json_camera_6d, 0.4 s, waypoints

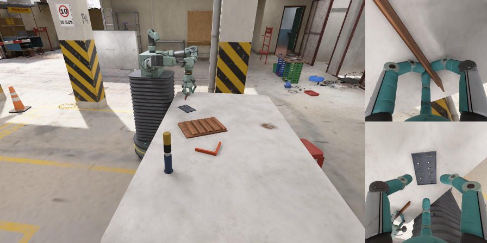R 47 -254 1620, 0 88 47, -100 -1 2, 63, tips 0 -40 147, 34 20 146, -34 20 146. L 59 -284 2040, 0 89 46, -98 -9 17, 12, tips 0 18 133, 8 -6 133, -11 -7 133. Base. Camera 702, 0 -88 -47
{"right": {"position": [0.047, -0.254, 1.620], "rotation": [-0.023, 0.471, -0.882, -1.000, -0.011, 0.020], "gripper": 0.063, "thumb": [0.000, -0.040, 0.147], "index": [0.034, 0.020, 0.146], "middle": [-0.034, 0.020, 0.146]}, "left": {"position": [0.059, -0.284, 2.040], "rotation": [-0.194, 0.455, -0.869, -0.981, -0.092, 0.171], "gripper": 0.012, "thumb": [0.000, 0.018, 0.133], "index": [0.008, -0.006, 0.133], "middle": [-0.011, -0.007, 0.133]}, "base": [0.000, 0.000, 0.000]}

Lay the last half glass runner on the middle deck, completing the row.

{"right": {"position": [0.046, -0.254, 1.620], "rotation": [-0.023, 0.469, -0.883, -1.000, -0.012, 0.020], "gripper": 0.063, "thumb": [0.000, -0.040, 0.147], "index": [0.034, 0.020, 0.146], "middle": [-0.034, 0.020, 0.146]}, "left": {"position": [0.059, -0.283, 2.040], "rotation": [-0.194, 0.455, -0.869, -0.981, -0.092, 0.171], "gripper": 0.000, "thumb": [0.000, 0.011, 0.128], "index": [-0.001, 0.001, 0.126], "middle": [-0.003, -0.002, 0.127]}, "base": [0.000, 0.000, 0.000]}
